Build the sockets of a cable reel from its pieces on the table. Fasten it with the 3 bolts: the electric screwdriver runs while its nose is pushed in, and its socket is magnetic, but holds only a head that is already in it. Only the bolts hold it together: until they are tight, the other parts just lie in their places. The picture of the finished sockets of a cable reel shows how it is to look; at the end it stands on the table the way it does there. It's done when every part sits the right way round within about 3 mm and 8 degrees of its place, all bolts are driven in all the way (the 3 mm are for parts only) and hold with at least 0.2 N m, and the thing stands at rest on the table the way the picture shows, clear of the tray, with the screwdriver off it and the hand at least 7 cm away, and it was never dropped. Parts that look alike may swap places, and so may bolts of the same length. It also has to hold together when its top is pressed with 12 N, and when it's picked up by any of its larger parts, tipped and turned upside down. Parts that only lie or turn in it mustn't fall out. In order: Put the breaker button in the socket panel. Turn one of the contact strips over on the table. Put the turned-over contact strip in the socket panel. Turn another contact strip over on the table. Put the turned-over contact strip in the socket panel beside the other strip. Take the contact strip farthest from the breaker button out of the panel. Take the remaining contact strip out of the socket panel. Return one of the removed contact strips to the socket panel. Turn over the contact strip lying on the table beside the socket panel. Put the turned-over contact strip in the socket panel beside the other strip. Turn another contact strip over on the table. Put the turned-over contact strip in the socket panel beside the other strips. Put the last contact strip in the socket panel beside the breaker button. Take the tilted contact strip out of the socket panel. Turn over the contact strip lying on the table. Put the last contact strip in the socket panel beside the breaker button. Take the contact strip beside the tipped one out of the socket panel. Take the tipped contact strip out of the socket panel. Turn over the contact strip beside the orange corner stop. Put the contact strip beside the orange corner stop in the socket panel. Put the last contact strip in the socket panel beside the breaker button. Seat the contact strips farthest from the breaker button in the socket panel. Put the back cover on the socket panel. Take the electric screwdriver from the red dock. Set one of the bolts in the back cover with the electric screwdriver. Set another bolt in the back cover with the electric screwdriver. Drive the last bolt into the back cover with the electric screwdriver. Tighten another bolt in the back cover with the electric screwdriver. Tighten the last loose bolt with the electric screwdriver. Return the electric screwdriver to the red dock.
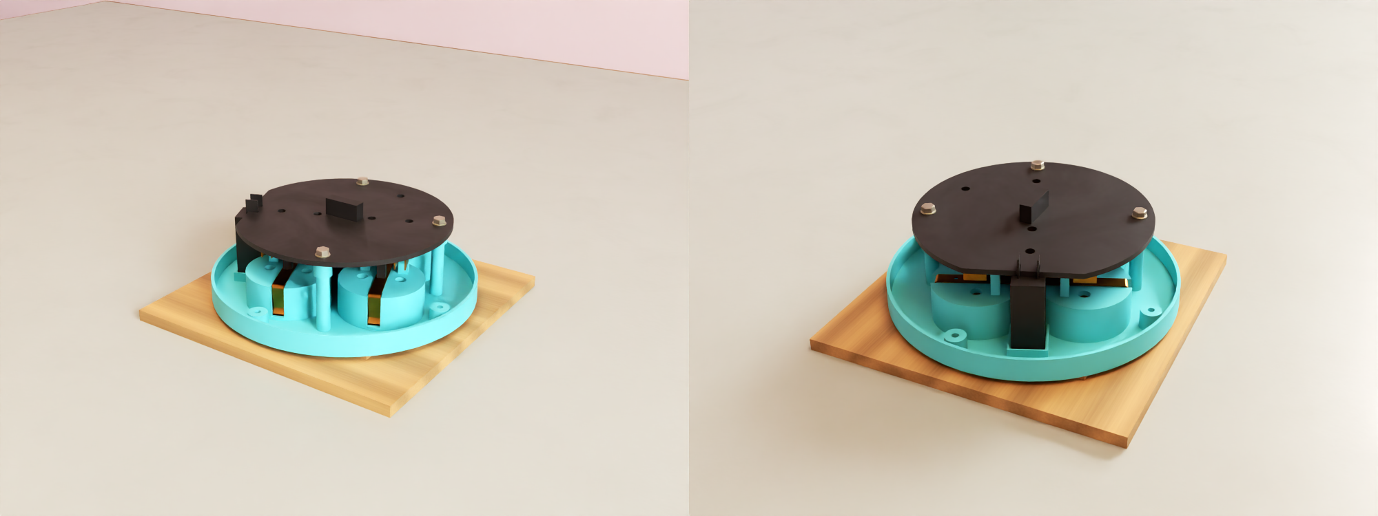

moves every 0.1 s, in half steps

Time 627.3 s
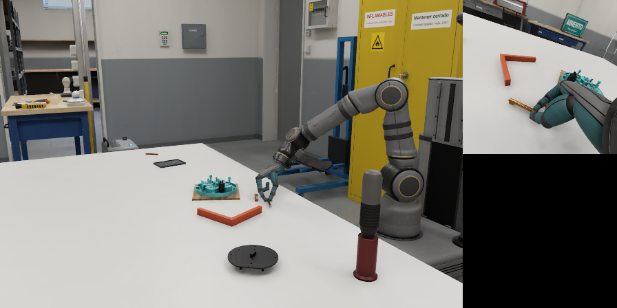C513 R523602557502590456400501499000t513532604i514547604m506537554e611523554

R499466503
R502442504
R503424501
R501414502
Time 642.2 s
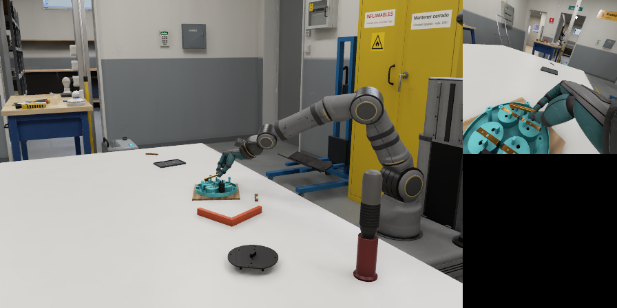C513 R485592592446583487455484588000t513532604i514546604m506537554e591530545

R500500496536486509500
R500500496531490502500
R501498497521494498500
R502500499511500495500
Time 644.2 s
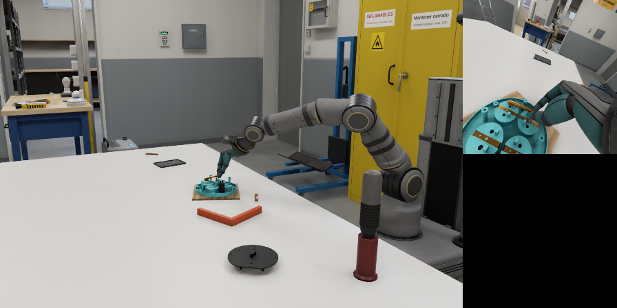C513 R486592592463592488469499595000t513532605i514546604m506537554e584535540

R499500503479506485500
R499500503489498489500t501505498
R500500500506488498500
R500498496524480505500
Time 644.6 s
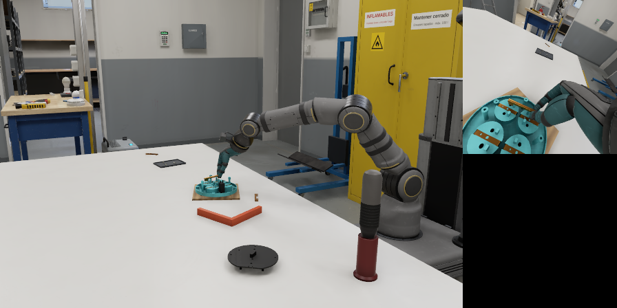C513 R486593592468593484467505594000t513532604i514546604m506537554e582535544

R500498496534480510500
R500500496524488505500
R498500501499498498500
R497500503477508490500
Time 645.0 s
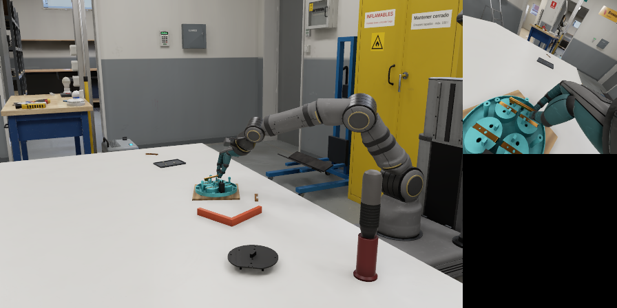C513 R486593592466594491462495592000t513532604i514546604m506537554e584534541

R496500506466512486500
R497500503478508489500
R500500500502498499500
R500500496523490508500
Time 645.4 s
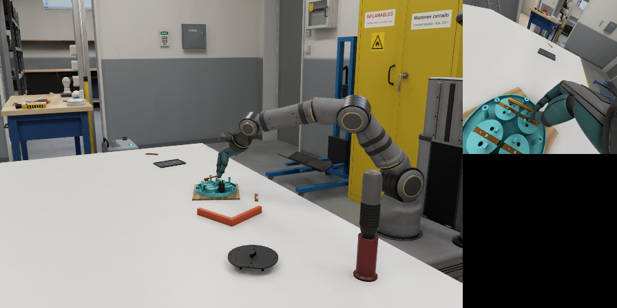C513 R486593592470594484465505593000t513532604i514546604m506537554e582536545

R502498495535484512500
R500500496522490506500
R500500500499500498500
R498500505477510490500
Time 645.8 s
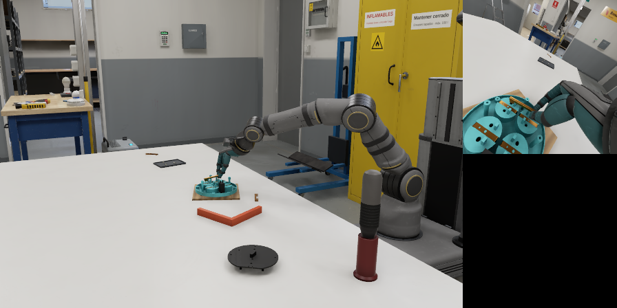C513 R486593592468594491461495592000t513532604i514546604m506537554e584534541

R499502507465514488500
R500502504476508495500
R500500500500498504500
R501498497515492509500
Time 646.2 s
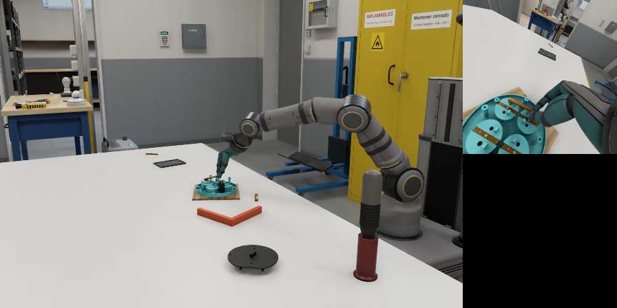C513 R486593592470594483464505593000t513532604i514546604m506537554e582535545

hold
hold
hold
hold
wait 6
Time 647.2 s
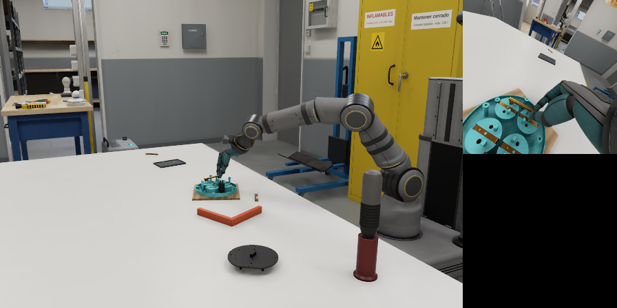C513 R486593592468594486462500592000t513532604i514546604m506537554e584534544

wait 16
R500500500500498500500t500504499i500497499
Rt500501500i500499500
R498500501500496500500t500499500i500501500
R498500501500496500500t500499500i500501500
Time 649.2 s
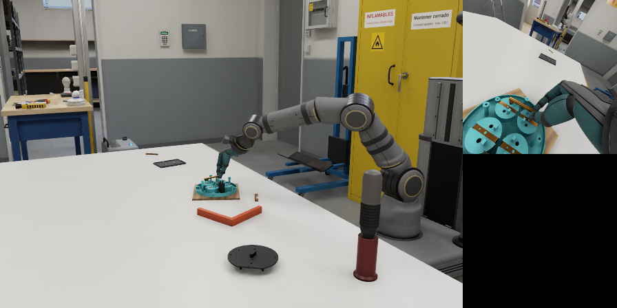C513 R486593592468594486460500592000t513531604i514547605m506537554e584534544

R498500501500496500500t500498500i500502500
Rt500498500i500502500
hold
Rt500497500m500499502
Ri499502501m500499504
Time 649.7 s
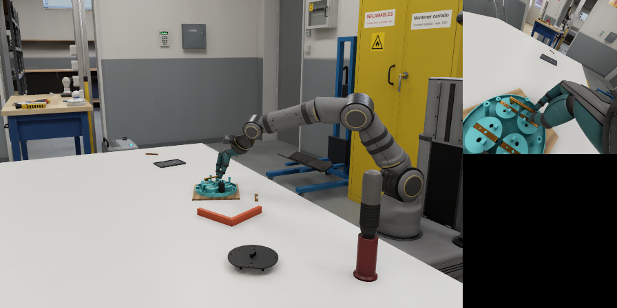C513 R486593592468594486459500591002t513529604i514549605m506537555e584534544

Rm500500503
Rm500500502
Ri500501500m500500502
hold
Rm500500502
R500496500m500500502
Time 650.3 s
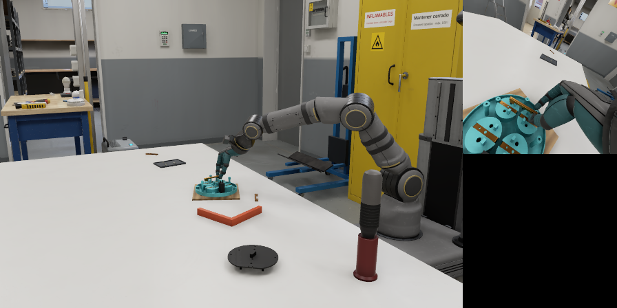C513 R486593592468594486459500591005t513527604i513552605m506536559e584534544

R503490501
R504478500m500500502
R504468500
R504466498
